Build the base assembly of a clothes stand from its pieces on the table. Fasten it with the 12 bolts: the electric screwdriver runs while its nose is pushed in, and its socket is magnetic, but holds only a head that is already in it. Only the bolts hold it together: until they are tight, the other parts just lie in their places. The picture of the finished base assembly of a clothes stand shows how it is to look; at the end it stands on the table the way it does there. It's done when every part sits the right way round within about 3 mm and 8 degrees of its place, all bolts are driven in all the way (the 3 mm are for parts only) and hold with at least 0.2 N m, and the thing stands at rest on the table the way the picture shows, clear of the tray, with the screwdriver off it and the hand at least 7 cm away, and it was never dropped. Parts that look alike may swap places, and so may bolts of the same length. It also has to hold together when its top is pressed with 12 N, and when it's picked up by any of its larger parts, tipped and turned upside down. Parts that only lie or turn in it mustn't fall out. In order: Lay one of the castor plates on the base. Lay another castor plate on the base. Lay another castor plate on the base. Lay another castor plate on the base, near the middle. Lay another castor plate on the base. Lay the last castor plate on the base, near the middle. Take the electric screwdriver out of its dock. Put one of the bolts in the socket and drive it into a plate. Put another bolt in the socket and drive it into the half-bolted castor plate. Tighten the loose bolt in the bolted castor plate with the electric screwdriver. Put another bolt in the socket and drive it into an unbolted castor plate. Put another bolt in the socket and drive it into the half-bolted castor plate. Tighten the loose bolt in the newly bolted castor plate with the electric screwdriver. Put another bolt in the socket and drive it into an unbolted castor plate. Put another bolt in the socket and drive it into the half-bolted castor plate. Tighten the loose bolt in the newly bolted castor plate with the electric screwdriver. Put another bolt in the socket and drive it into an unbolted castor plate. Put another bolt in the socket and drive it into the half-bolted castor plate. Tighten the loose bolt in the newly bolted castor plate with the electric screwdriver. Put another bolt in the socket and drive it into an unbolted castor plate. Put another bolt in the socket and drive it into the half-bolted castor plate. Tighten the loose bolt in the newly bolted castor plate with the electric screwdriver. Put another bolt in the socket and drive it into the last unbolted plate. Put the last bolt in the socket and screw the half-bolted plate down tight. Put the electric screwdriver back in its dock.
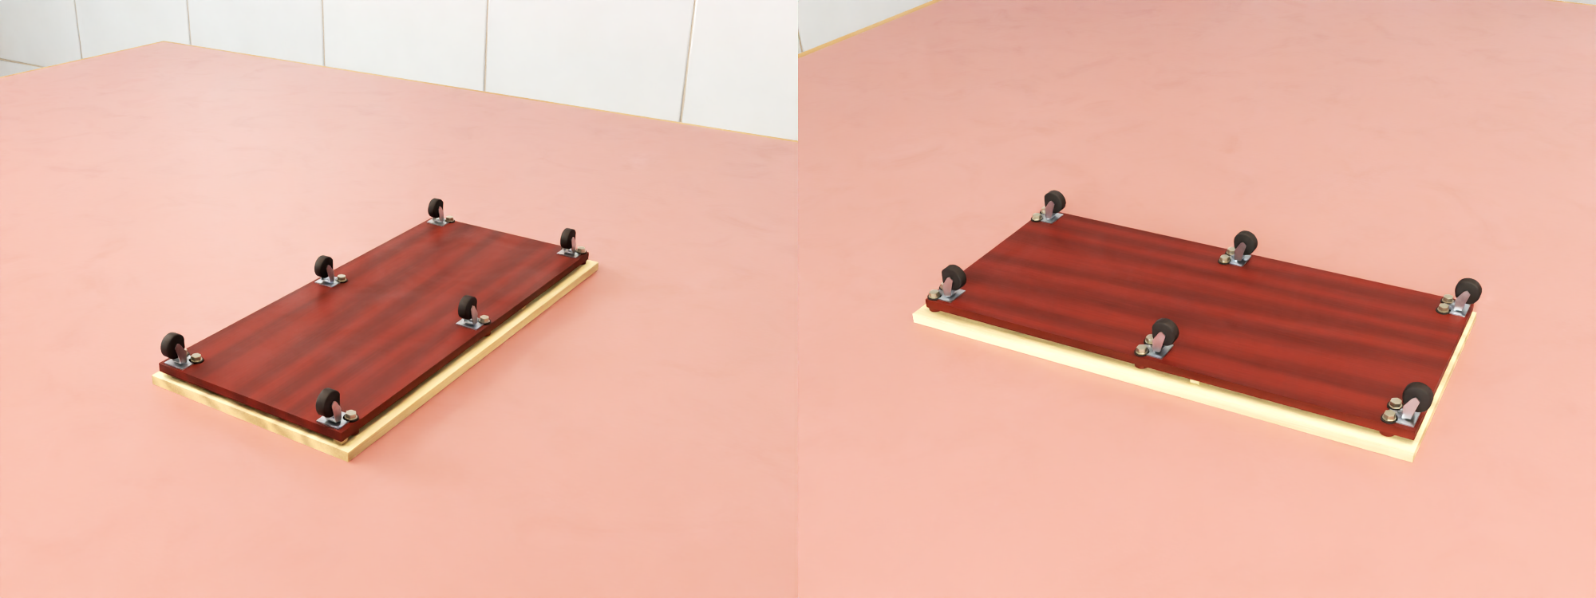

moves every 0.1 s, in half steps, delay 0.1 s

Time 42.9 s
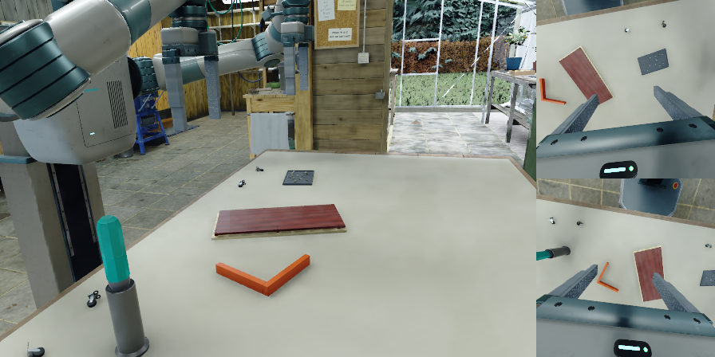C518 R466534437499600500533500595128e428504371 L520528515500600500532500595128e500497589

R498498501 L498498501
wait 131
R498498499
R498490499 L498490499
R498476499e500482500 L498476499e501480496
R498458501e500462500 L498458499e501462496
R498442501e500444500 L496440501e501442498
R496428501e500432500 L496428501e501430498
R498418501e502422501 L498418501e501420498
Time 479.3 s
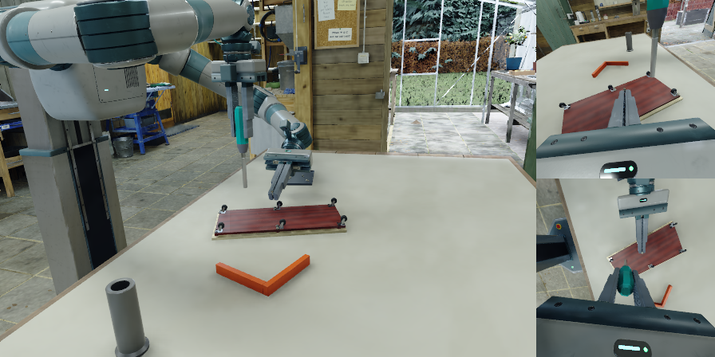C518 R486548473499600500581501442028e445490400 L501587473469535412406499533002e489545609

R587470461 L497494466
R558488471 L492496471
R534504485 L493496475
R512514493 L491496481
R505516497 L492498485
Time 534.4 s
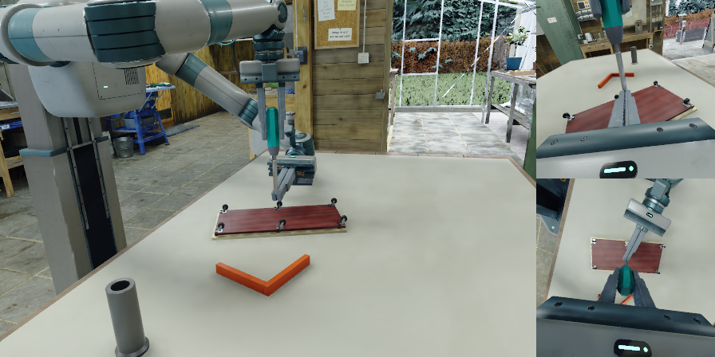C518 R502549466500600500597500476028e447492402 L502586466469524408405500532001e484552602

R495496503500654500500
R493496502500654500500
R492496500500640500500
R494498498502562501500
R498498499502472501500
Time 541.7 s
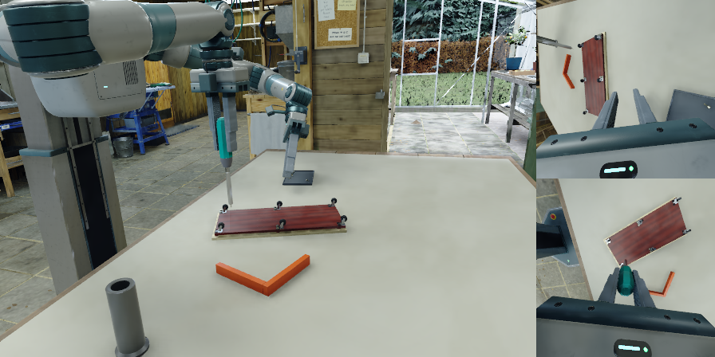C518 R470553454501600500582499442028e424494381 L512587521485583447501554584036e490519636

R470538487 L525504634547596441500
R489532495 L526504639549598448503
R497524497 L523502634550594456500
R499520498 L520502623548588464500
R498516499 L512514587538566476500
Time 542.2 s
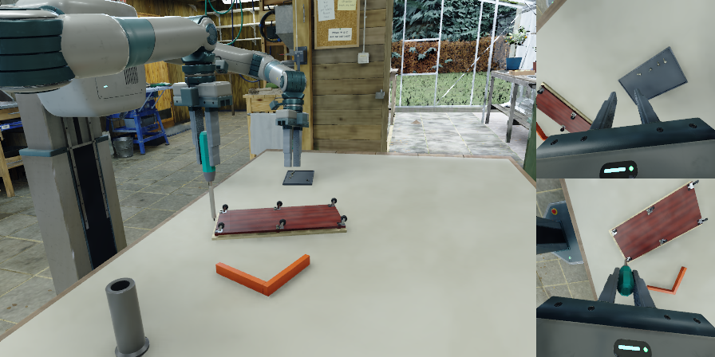C518 R465560452500600500582500442028e421498380 L517589548497598481568516572042e491508640

R498512499 L508528552525542486500
R500510500 L502536523
R500508500 L500534508
R500508500 L497528503
R500506500 L496522501
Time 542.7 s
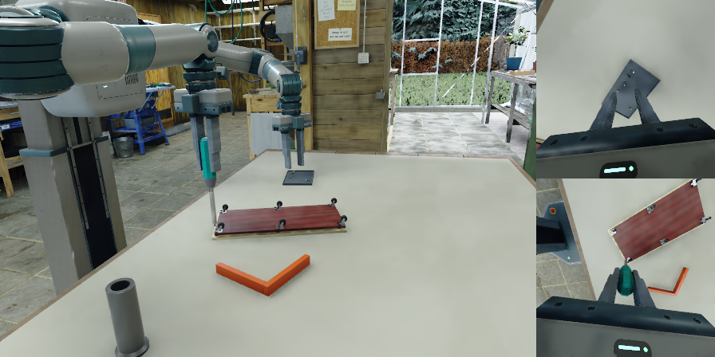C518 R466563451500600500582500442028e421500380 L519594556502600495584501554042e491509639

R501504498 L498516499
R501504498 L498508499
R499504498
R498504499
R498502501
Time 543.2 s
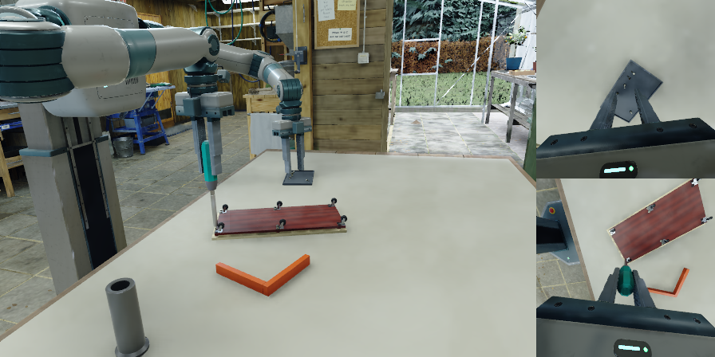C518 R466564451500600500582500442028e421500380 L519597556502600495584501554042e491510638

R499502502
hold
hold
hold
hold
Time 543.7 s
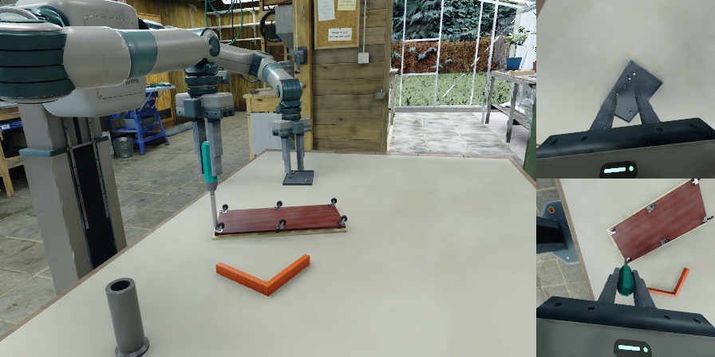C518 R466565451500600500582500442028e421501380 L519597557503600495584501554042e491510638

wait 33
R498500499 L498500501500500500473
R498496499 L497504503500502500500
R500492500 L494508505500502500469
L494512505
L495512503
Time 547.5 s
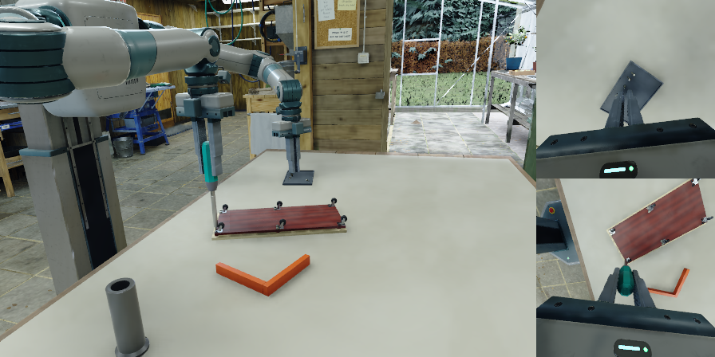C518 R466564451500600500582500442028e421501380 L518598557502600495584501554008e491510639

R499494502 L498512501
L498510499
R500498500 L498510499
R498502499 L498510499
L500508500
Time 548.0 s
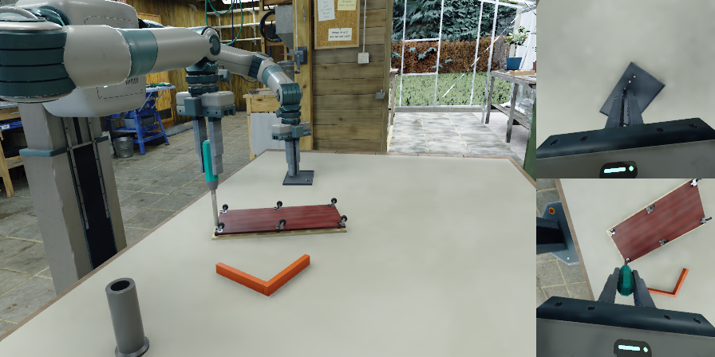C518 R467564451500600500582500442028e421500380 L518601557502600495584501554008e490512639

R496504499 L500506500
hold
R498502499 L498502501
hold
L498500501500500500503
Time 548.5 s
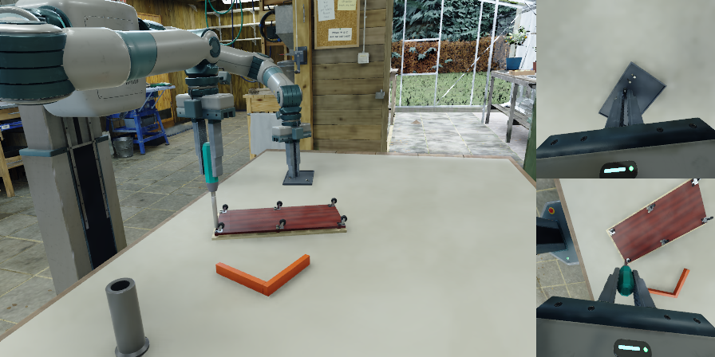C518 R466565451500600500582500442028e421501380 L518602557502600495584501554008e490512638

L498500499500500500503
L500500500500500500495
hold
hold
hold
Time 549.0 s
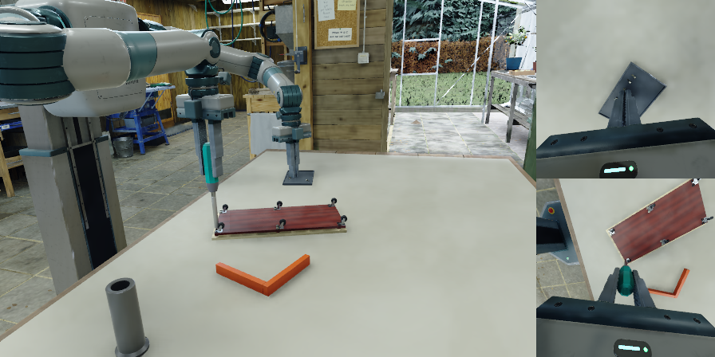C518 R466565451500600500582500442028e421501380 L518602557502600495584501553003e490512638

L498498499
hold
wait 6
L498498501500500500495
L499498502
R498496501 L499500502
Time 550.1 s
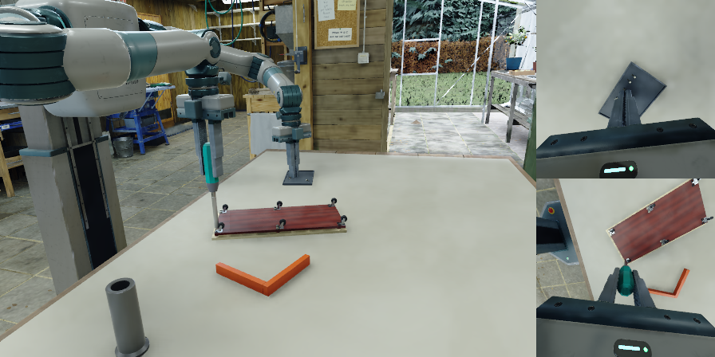C518 R466565451500600500582500442028e421501380 L518602557502600495584501553003e490512638

hold
L499500502
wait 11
R498498499
R496498499
hold
R496500499
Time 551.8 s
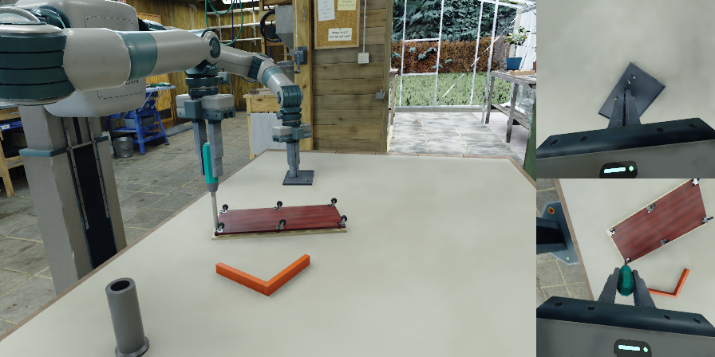C518 R466565451500600500582500442028e421501380 L519602557502600495584501553002e490512638

R498502499
R498504499
R496502499
hold
R499502498
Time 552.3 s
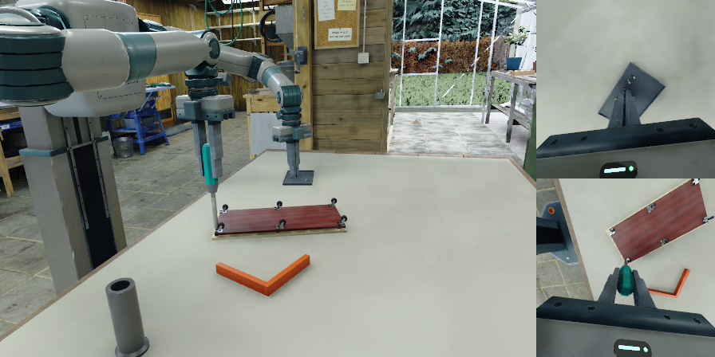C518 R466566451500600500582500442028e420501380 L519602557502600495584501553002e490512638

R501502498
R502502501
R501502502
R499500504
R497500503
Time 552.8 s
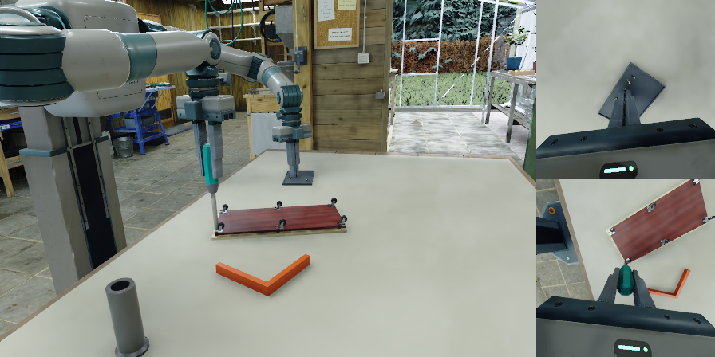C518 R466566451500600500582500442028e421501380 L519602558502600495584501554002e490512638

R496500501
R494500498
R496500499
R498500499
hold
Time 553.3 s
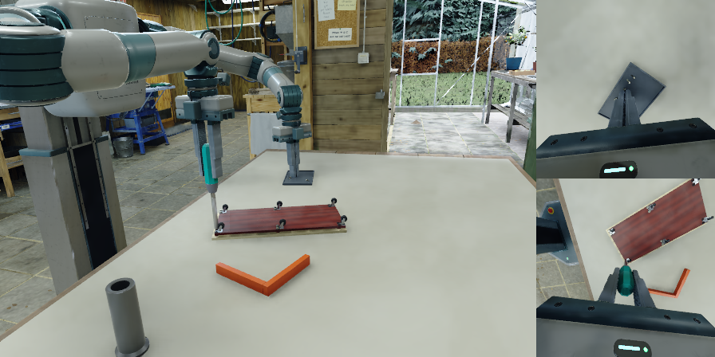C518 R466566451501600500582500442028e420501380 L519602558502600495584501554002e490512638

hold
hold
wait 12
L498498499
L498484499
L496466499
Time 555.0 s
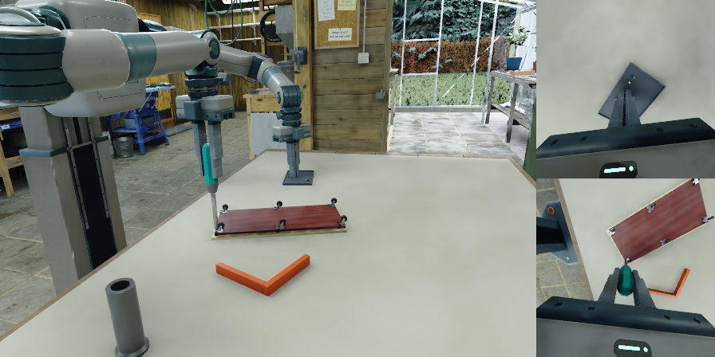C518 R466566451500600500582500442028e420501380 L519602558502600495584501553002e490512638

L495446488496500501500
L491436472491498504500
L483442439476494512500
L476454403459486519500
L470470375448478527500
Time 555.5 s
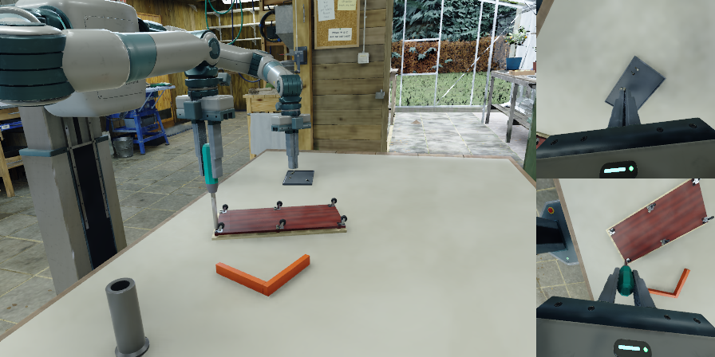C518 R466566451500600500582500442028e420501380 L517592550498599485583510555002e491510639

L466480359442470533500
L462484353443460539500
L456484352447450545500e498556472
L454484351457440554500
L452484351467430563500
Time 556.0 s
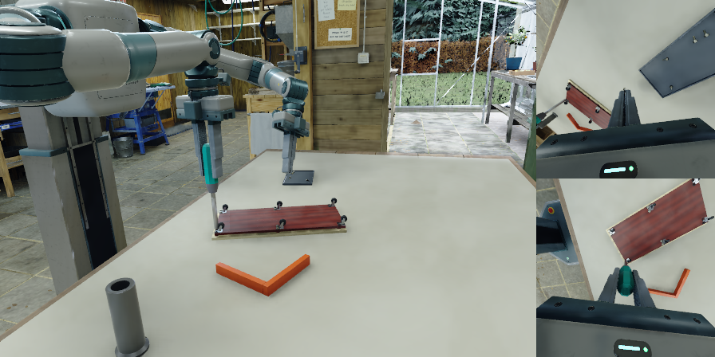C518 R466566451500600500582500442028e420501380 L509589522483585449558550565002e490519635

L457484356477422572500
L463486364487416580500
L470486375498414585500e514542431
L474486384505414589500
L475488393513418589500
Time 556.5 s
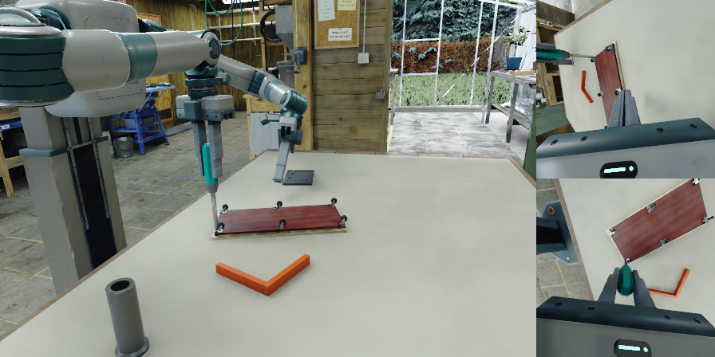C518 R466566451500600500582500442028e420502380 L503586496476569431485567572002e493528622

L475488399517418590500
R498502501 L478490404520420589500
R496504501 L481494409522422590500
R498506501 L483498416521428585500e516508430
R498508501 L481502424521434577500
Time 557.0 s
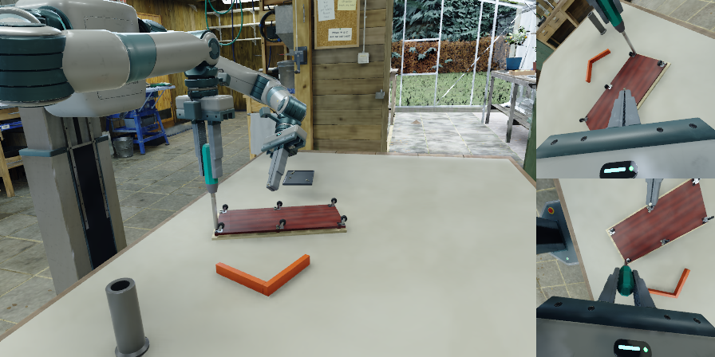C518 R466566451500600500582500442028e420502380 L499585479475563427423533555002e495531611

R500508500 L482512434516450559500
L483526445512468537500
L486536454505484520500
L488542463
L489540474
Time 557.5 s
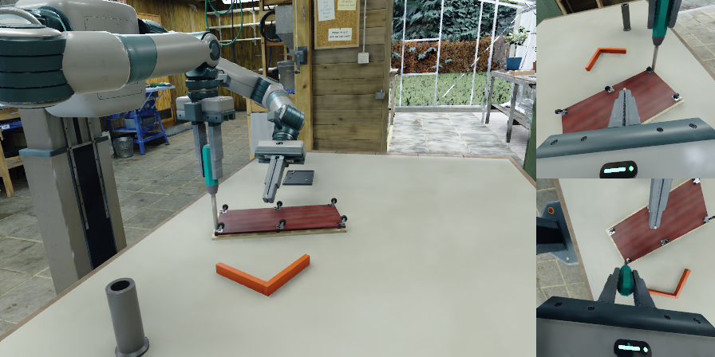C518 R466566451500600500582500442028e420502380 L496589466474562426406500533002e497533600

L494530486500498500500
L497524495
L498520499
L498518501
L498514501
